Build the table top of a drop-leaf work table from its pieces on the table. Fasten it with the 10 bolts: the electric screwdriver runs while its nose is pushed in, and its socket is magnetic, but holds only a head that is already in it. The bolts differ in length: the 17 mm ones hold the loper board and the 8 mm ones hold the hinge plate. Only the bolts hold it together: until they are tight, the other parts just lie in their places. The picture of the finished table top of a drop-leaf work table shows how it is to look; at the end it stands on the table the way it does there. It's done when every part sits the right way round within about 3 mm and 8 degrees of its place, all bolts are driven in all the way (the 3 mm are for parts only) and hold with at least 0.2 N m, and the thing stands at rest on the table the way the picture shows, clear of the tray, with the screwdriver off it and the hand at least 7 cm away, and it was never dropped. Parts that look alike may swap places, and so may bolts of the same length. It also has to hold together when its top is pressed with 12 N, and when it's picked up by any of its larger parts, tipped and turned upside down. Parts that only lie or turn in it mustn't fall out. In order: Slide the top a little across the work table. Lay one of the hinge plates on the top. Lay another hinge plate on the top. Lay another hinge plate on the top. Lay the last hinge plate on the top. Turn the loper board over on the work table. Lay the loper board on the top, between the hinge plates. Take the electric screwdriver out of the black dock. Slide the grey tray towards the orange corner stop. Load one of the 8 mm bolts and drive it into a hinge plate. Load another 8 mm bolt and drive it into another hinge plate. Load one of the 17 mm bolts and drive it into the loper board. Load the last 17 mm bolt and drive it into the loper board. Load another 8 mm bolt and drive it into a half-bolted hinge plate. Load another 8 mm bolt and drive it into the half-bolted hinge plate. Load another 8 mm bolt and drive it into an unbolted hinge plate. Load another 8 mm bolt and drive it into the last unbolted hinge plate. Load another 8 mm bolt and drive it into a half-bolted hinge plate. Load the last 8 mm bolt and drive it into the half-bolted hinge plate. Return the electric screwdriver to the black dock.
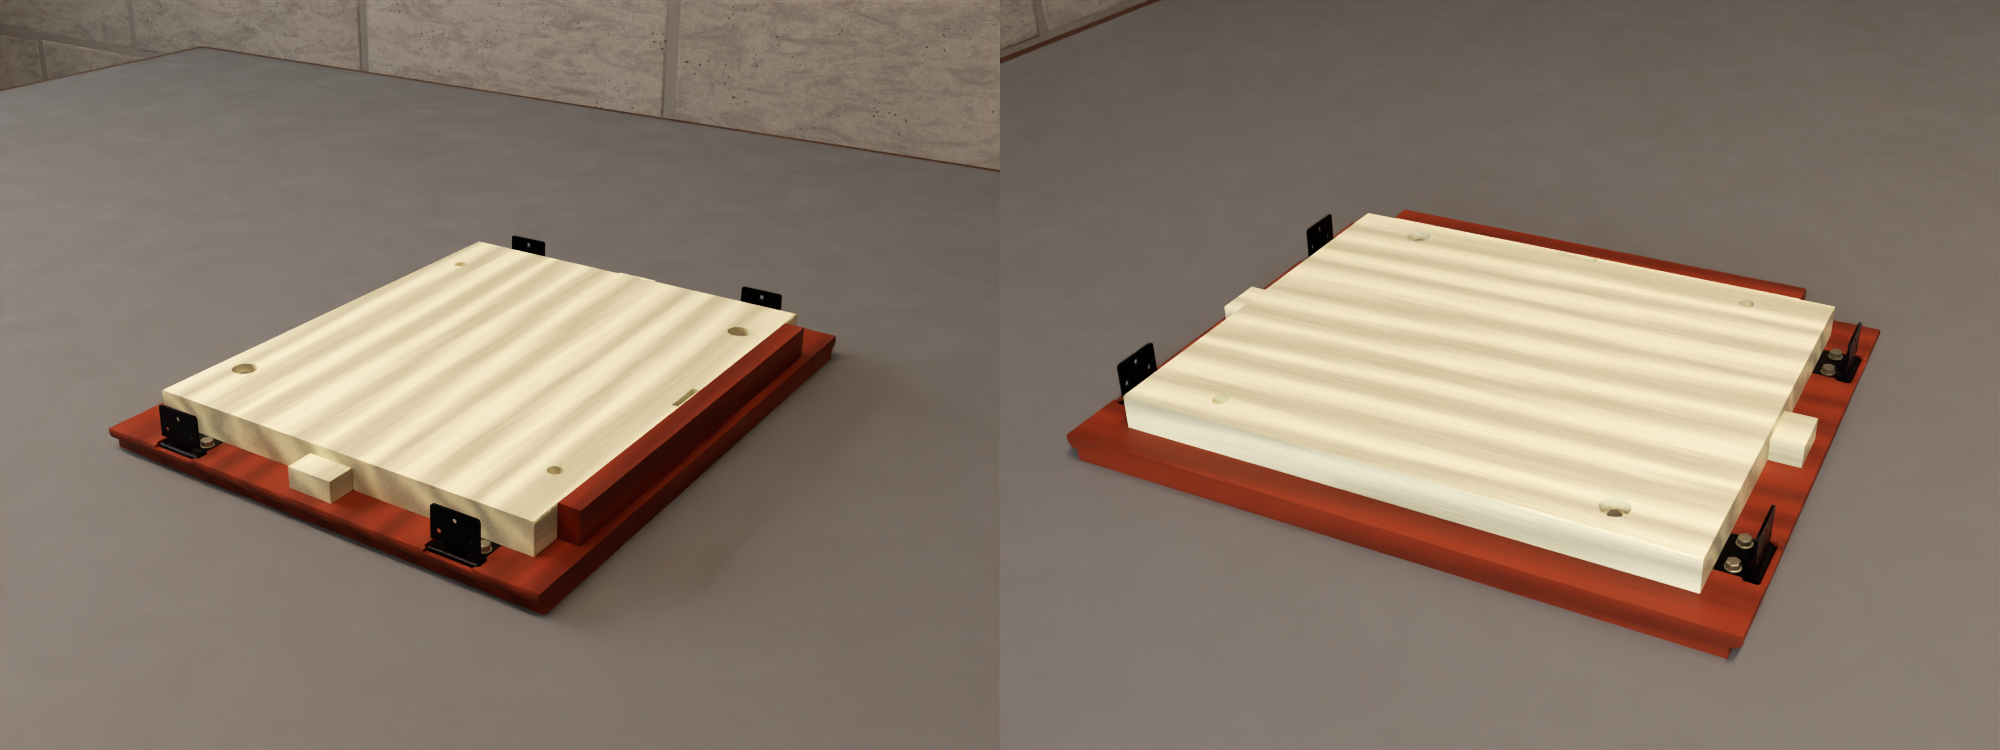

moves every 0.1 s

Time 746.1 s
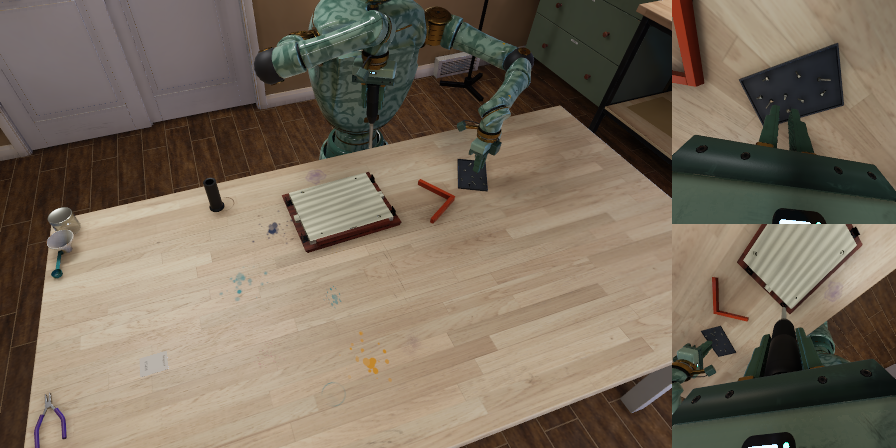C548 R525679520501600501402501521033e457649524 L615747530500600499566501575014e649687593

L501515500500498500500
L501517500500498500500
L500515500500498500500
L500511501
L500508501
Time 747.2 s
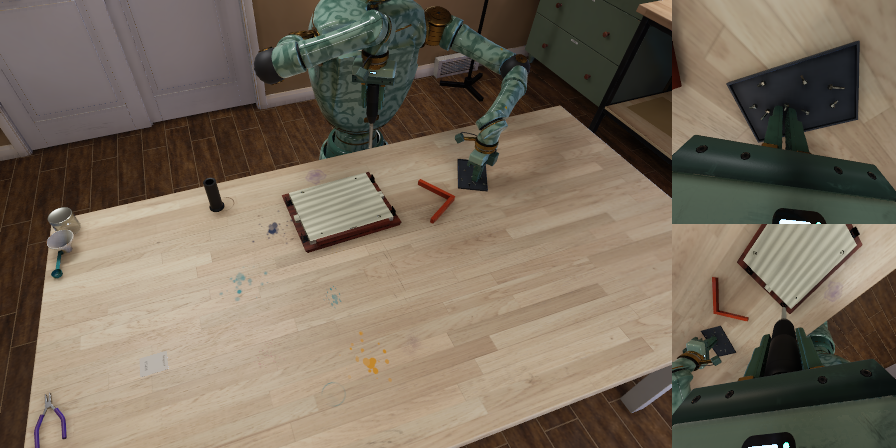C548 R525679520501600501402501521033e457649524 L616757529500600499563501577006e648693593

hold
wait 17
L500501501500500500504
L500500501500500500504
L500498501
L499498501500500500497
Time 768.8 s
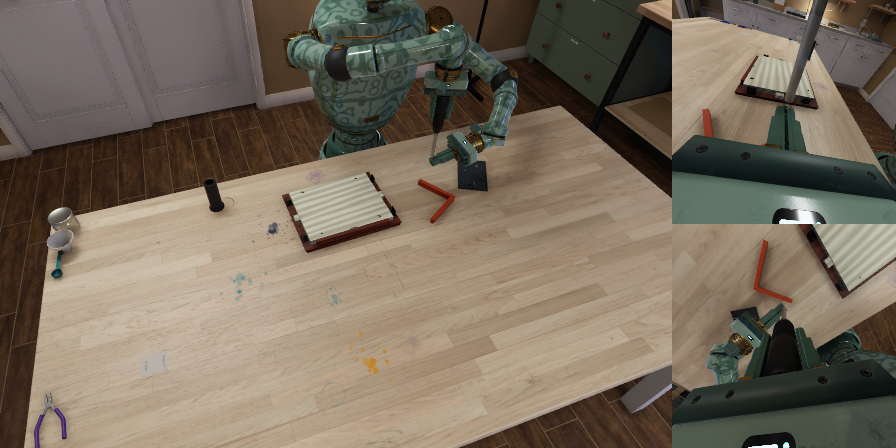C548 R574690521500600500401500512033e503652530 L572731521409525468467500594002e647712606

R499503501
R500501501
R500501501
R500500500
hold
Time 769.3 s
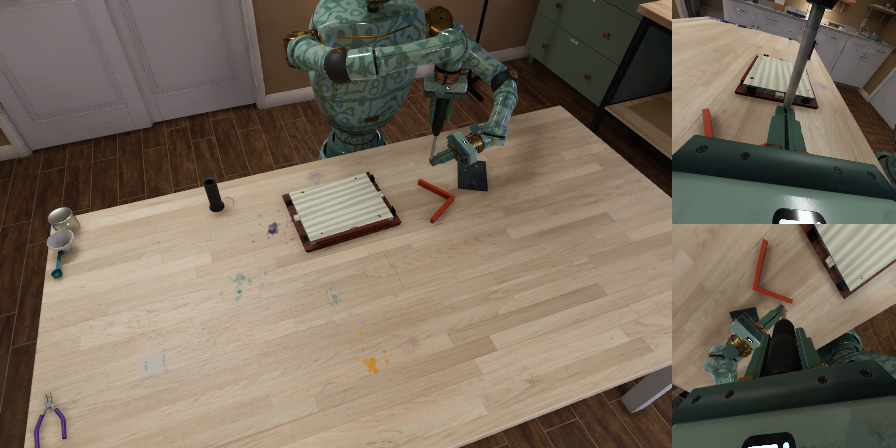C548 R574692521501600500401500512033e503653529 L572731521409525468467500594002e647712606

hold
R500499502
R499499502
hold
R498499501501501500500
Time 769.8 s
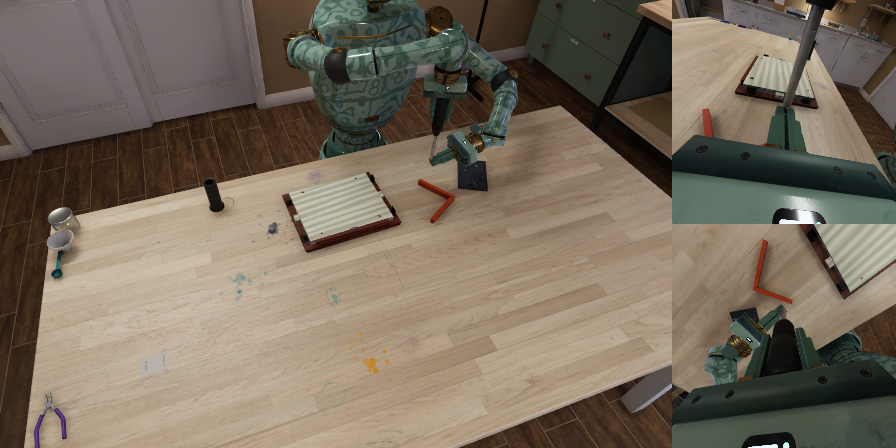C548 R574692521501600500401501512033e503653529 L572731522409525468467500594002e647712606

R499498501501503500500e501504499
R500498501501510500500
R500499501500518500500
R500499501500523500500
R500499501500525500500
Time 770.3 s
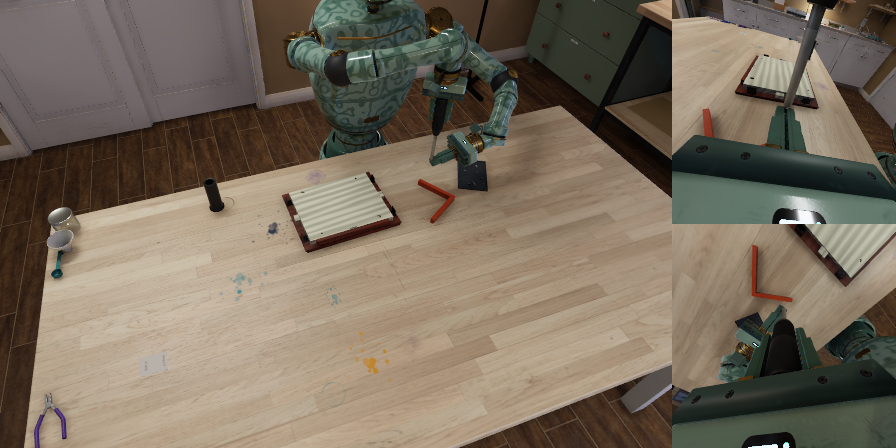C548 R573692521501600500406501535033e503655529 L572731521409525468467500594002e647712606

R500499501500526500500
R500499501500526500500
R499499501500514500500
R499500501500498500500
R499500501500492500500
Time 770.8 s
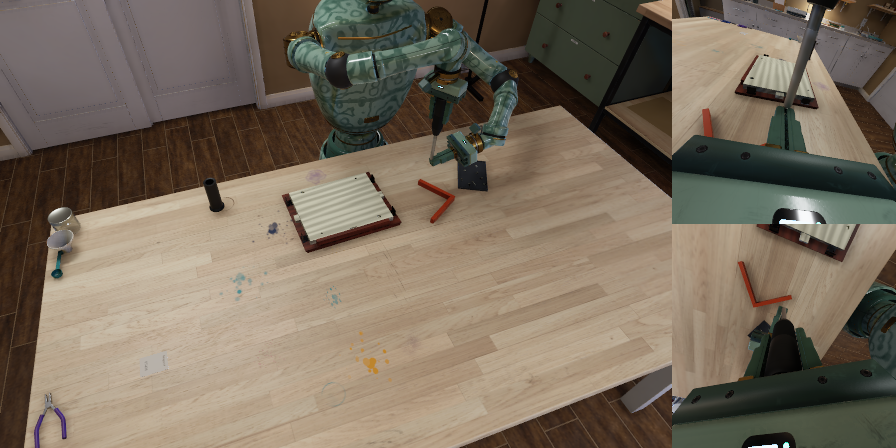C548 R573692521501600500421501561033e503656529 L572731522409525468467500594002e647712606

R500499501
R500498501
hold
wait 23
R499498500
R499497499500495500500
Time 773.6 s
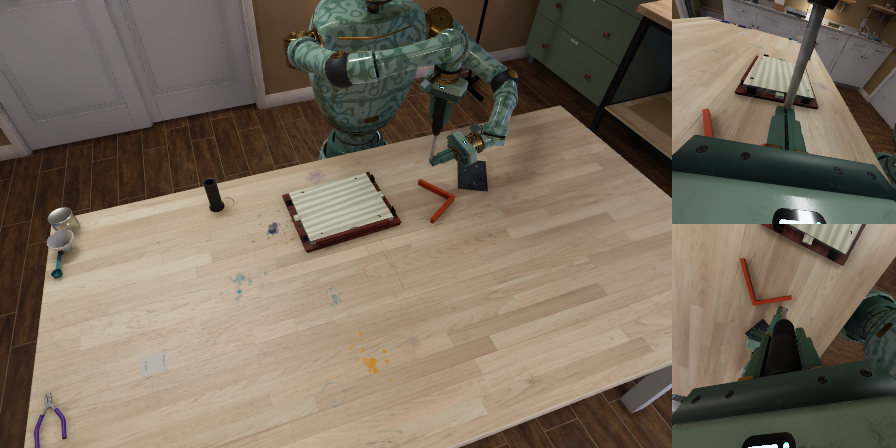C548 R573692521501600500418501558033e503656529 L572731521409525468467500594002e647712606

R499497500500476500500
R500498501500463500500
R500499501500473500500
hold
R500499500
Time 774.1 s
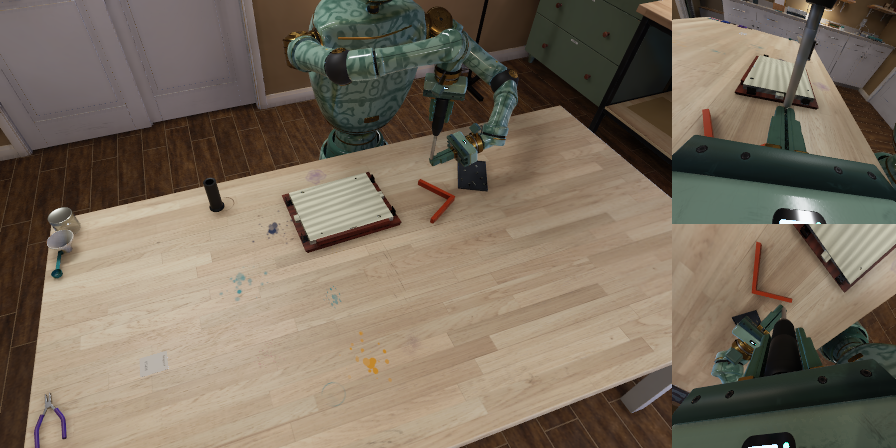C548 R574692521500600501403500522033e503653529 L572731521409525468467500594002e647712606

R500499500
R500499501
R500499502
R499499502
R498499501500499500500
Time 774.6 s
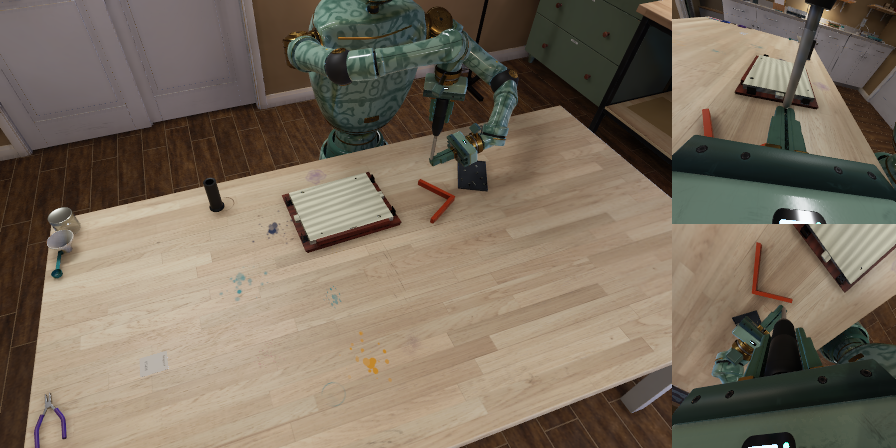C548 R574692521500600500403500523033e503654529 L572731522409525468467500594002e647712606

R498498501500498500500
R499498501500494500500
R500499501500487500500
R500499501500480500500
R499499501500476500500
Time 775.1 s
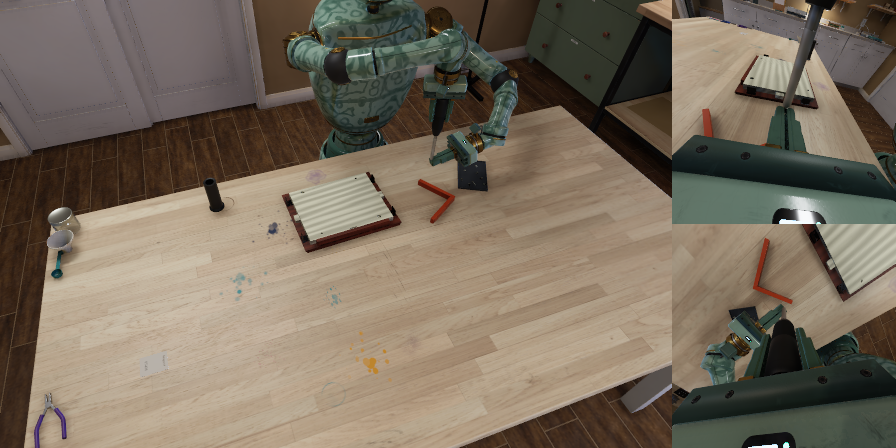C548 R574692521501600500400501504033e503653529 L572731521409525468467500594002e647712606

R499498501500475500500
R499498500500475500500
R500499500500478500500
R500500501500492500500
R499500501500506500500
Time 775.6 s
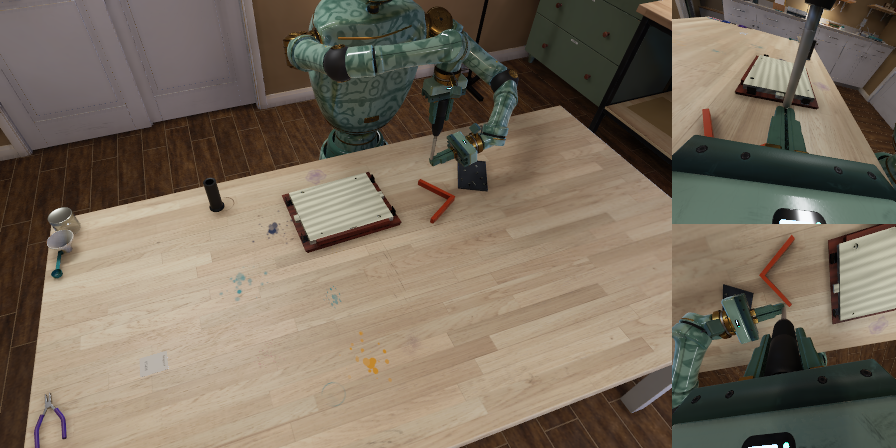C548 R574692521500600501405501468033e502651530 L572731521409525468467500594002e647712606

R499499501500507500500
R499498501
R500498501e502503500
hold
hold
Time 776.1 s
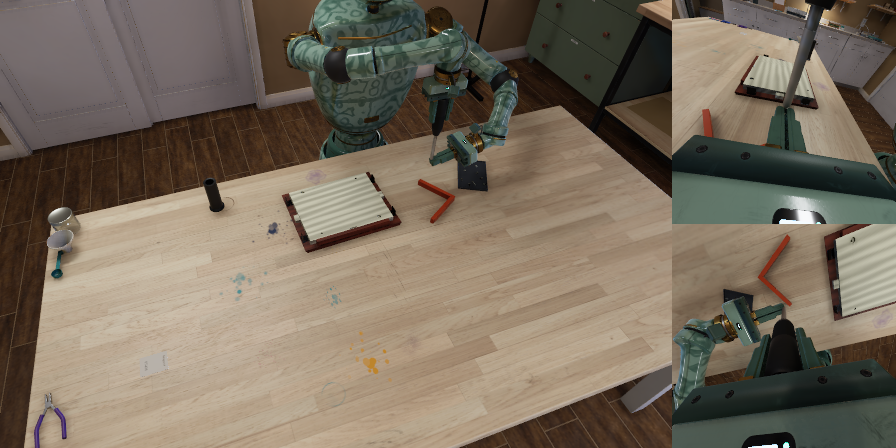C548 R574692521500600500403500474033e503652529 L572731521409525468467500594002e647712606

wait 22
R499498501
R499496501500501500500
R499494501500503500500
R500491501500506500500
R500488501500512500500
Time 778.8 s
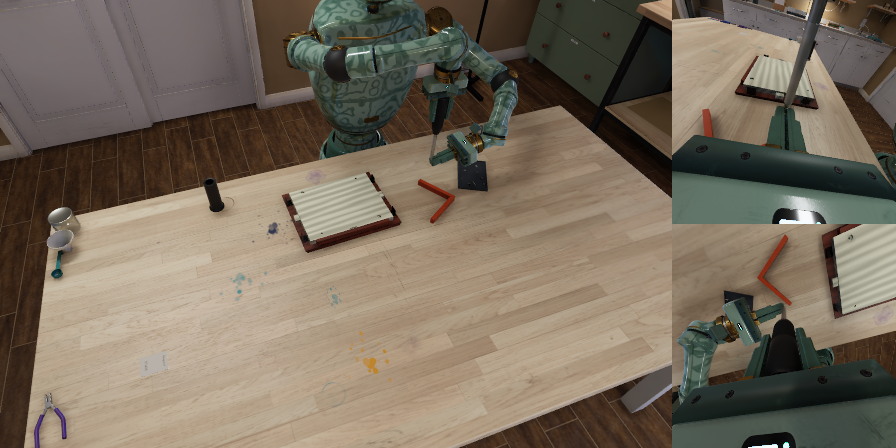C548 R573690521500600501402501478033e503651530 L572731521409525468467500594002e647712606

R500485501500517500500
R499484501500519500500
R499486501500518500500
R499489501500514500500
R499493501500508500500
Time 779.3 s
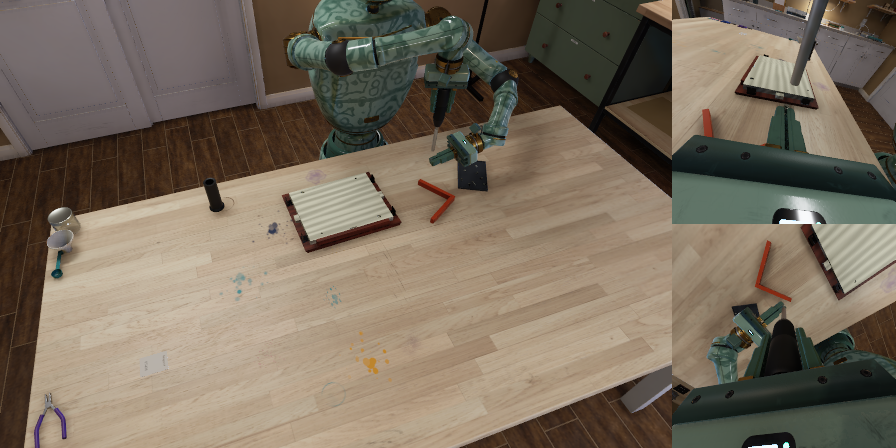C548 R573683521501600501400501509033e504648532 L572731521409525468467500594002e647712606

hold
R500498500500501500500
hold
hold
hold
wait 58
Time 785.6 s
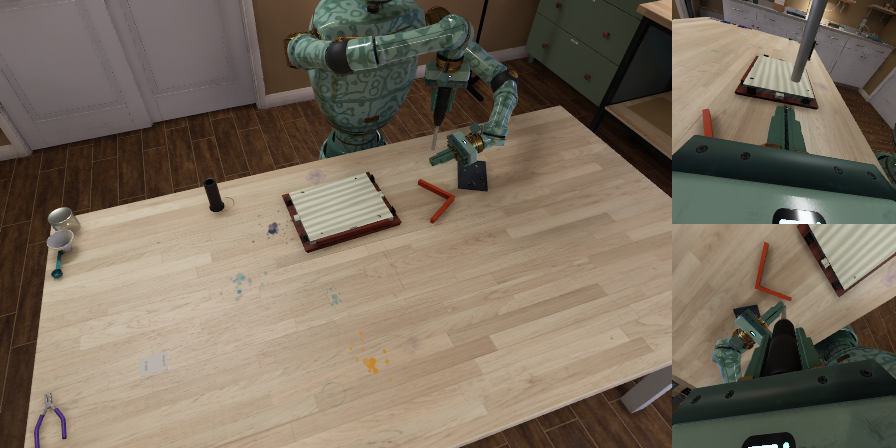C548 R573683521501600501401500512033e504648532 L572731521409525468467500594002e647712606

R499501501
R499505501
R500510501
R500514501
R500513501
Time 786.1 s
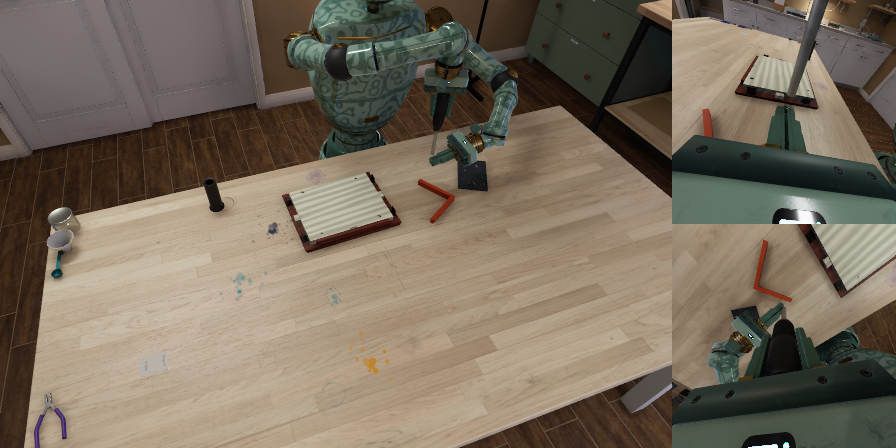C548 R573688521501600501401500512033e503651530 L572731521409525468467500594002e647712606

R500510500
R500506501
R500503501
R500501501
R500501500
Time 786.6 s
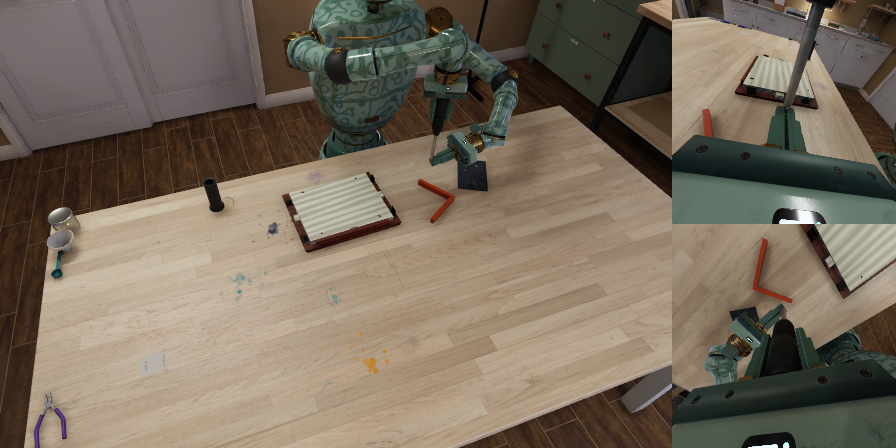C548 R574692521501600501401500512033e503653529 L572731521409525468467500594002e647712606

hold
hold
hold
R500499502
R499499502
R498499501
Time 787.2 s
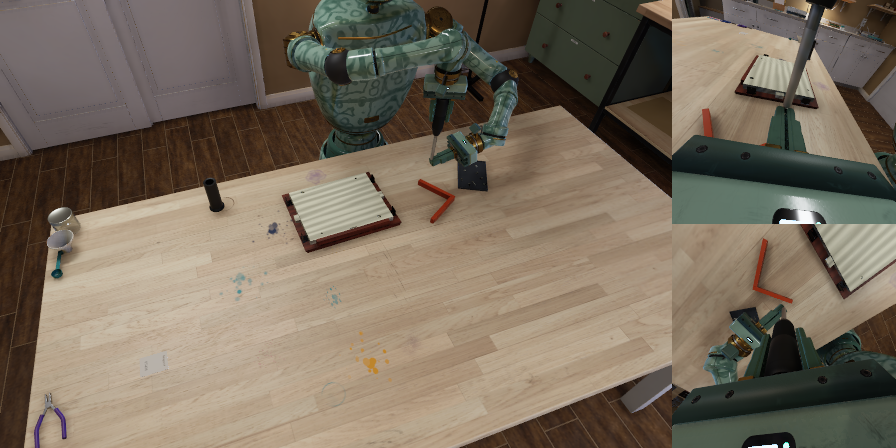C548 R574692521501600500401501512033e503653529 L572731522409525468467500594002e647712606

R498499500500502500500
R500499501500504500500
R500499501500511501500
R500499501500518500500
R500499501500523500500
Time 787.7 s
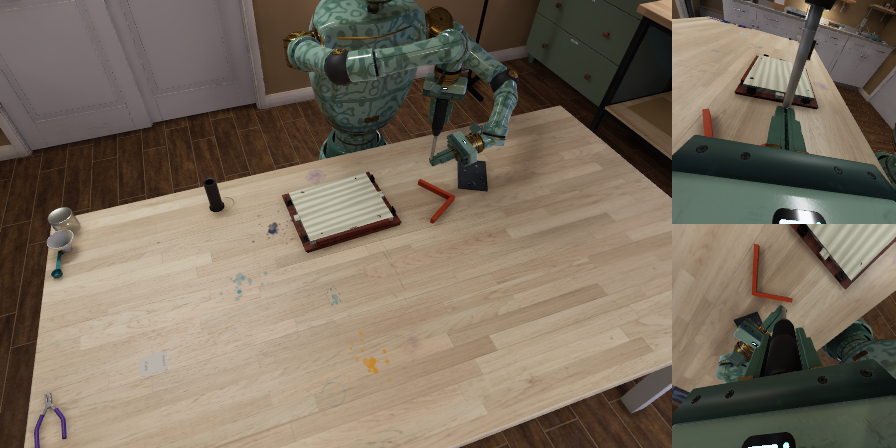C548 R573692520501600500405501532033e503654529 L572731521409525468467500594002e647712606

R500499501500525500500
R500499501500526500500
R499499501500524500500
R499499501500512500500
R499500501500497500500
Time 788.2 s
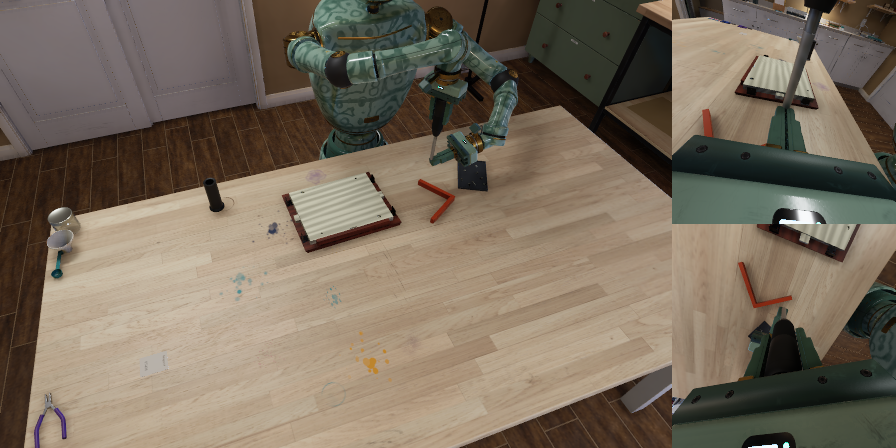C548 R573692520501600500421500562033e503655529 L572731521409525468467500594001e647712606

R500499501500493500500
R500498501
R499497501500499500500
hold
hold
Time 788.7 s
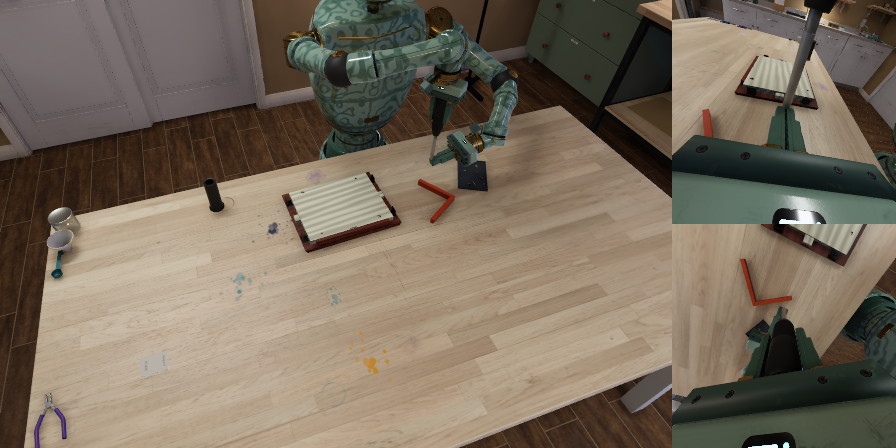C548 R573692520501600500418501558033e503655529 L572731521409525468467500594001e647712606

hold
R500498501
hold
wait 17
L499500500500500500515
L499500500500500500510
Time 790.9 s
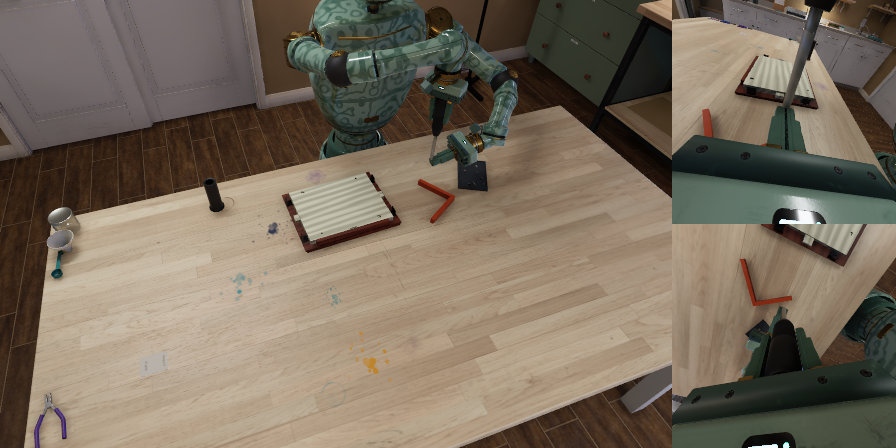C548 R573692520501600500418500558033e503655529 L572731521409525468467500594012e647712606

hold
L500499501
hold
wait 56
R500497501 L502499502
R500494501 L505498503
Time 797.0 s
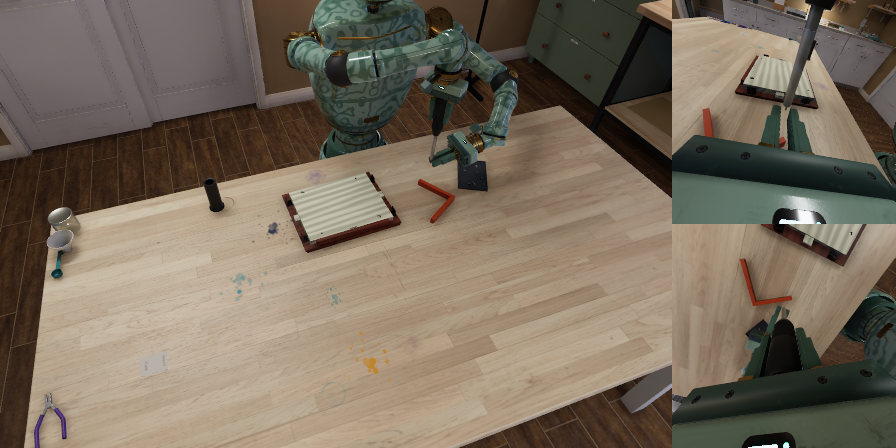C548 R573692520501600500418500558033e503655529 L573731522409525468467500594011e647712606

R500489501 L509496504
R499485501 L512495505e501503508
R495484497500496500500e499493502 L512497505498502498500
R489486492500491500500 L508500504495504496500
R480492483500484500500 L506501503489509493500
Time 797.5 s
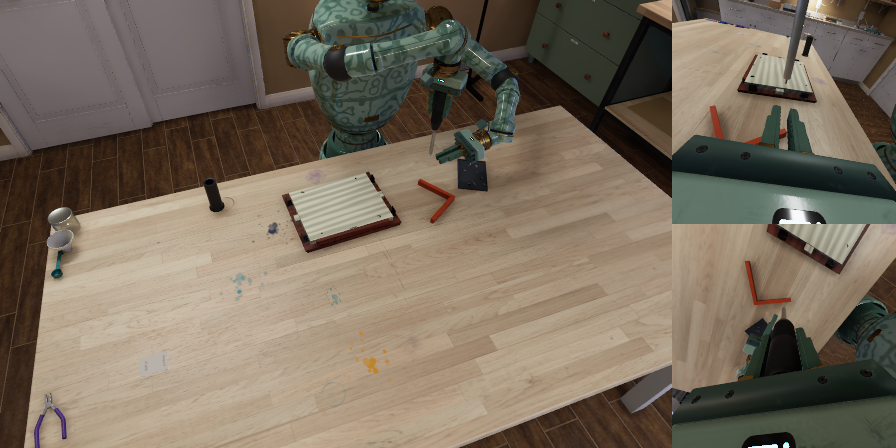C548 R571685518500600500413500550033e503651530 L578730524408527471471506596011e648712609

R471497474500476500500 L508503504483514488500
R467503470500477500500 L510504505479517485500
R466510470500483500500 L511505506478519485500
R468518470499490500500 L512506507478520485500
R469524471 L512506506478520485500
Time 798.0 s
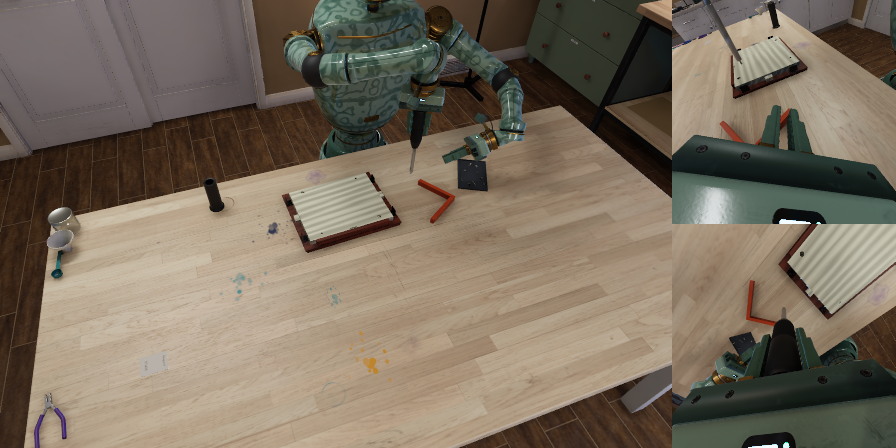C548 R554691502501600500402501521033e488652524 L585734527411543487510546588011e647710604

R470527472 L512506506478521484500
R471527474 L513506506479521484500
R475527478 L514507507479522485500
R481526484 L514507506480523485500
R489522491 L514506506481523485500
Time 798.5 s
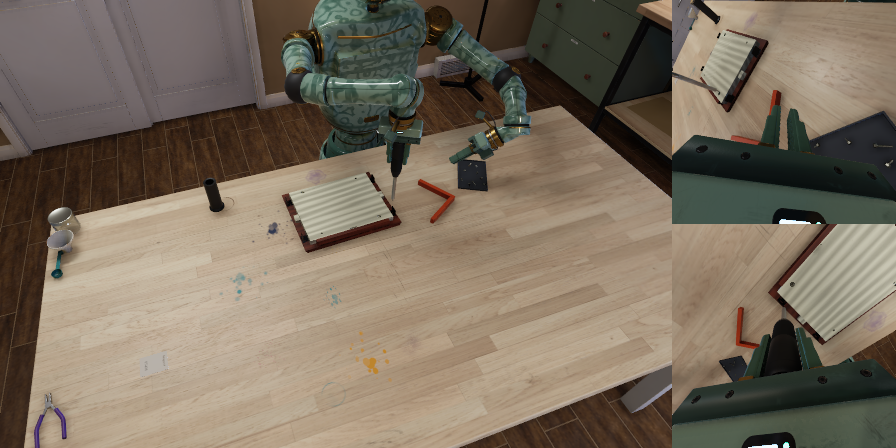C548 R541707490501600500402501521033e476662520 L592738529424564500555565552011e646707600

R495515496 L515506505481523485500
R499506500 L515506505482524485500
R500501501 L516506505483525485500
L516506505485525484500
L516506505485525484500
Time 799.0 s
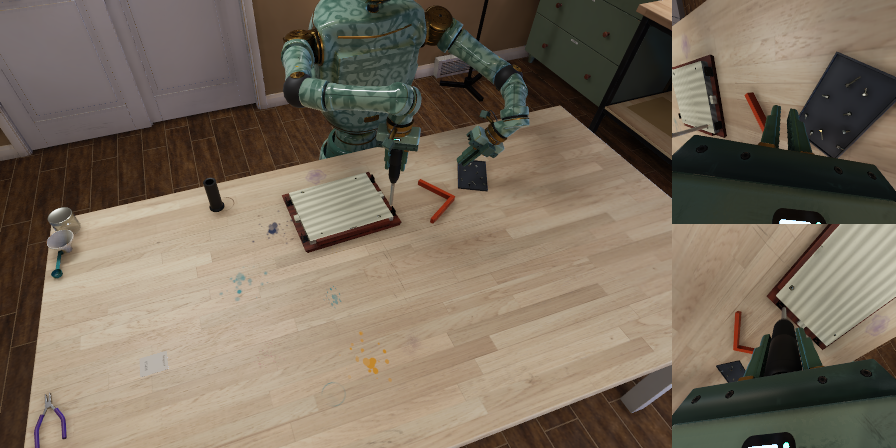C548 R541710489500600500402500521033e475665520 L601741531446584507584554499011e646704597

L516505504486526484500
L517505504486527483500
L517506504488527483500
L518506504490527482500
L518505504491526482500
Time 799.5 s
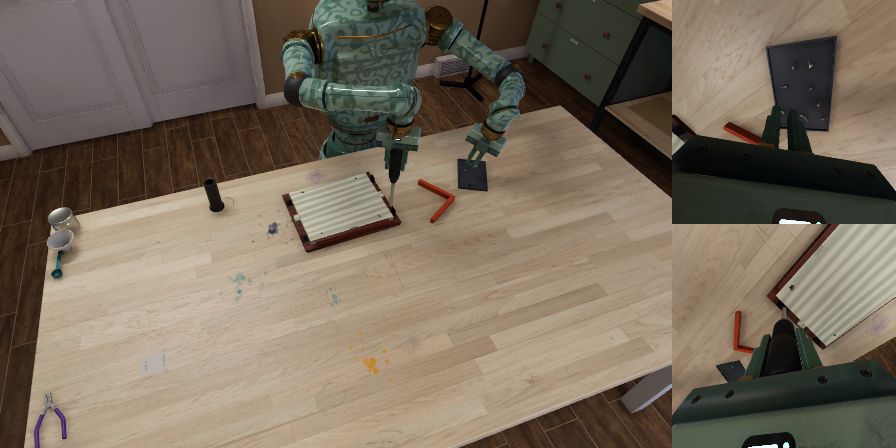C548 R541710489500600500402500521033e475665520 L611744532478597505582521447011e646703597

L517504504492525482500
L514504503494521485500
L510502502496515490500
L505501501498508494500
hold
